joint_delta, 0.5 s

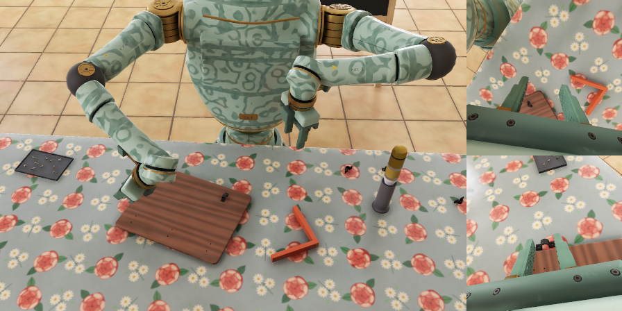R joints 100 33 -112 89 135 -141 38, 486 -320 92, -25 -64 -73, -95 30 6, 32. L joints 116 42 -100 132 132 -96 57, 358 131 195, -7 -5 -100, 86 50 -9, 52. Torso joints 254. Base. Camera 1250 48 1012, -70 -6 -71, -8 100 -1

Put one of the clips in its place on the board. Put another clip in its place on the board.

R430328445257493474490499 L525756542550643350167500 B500500500
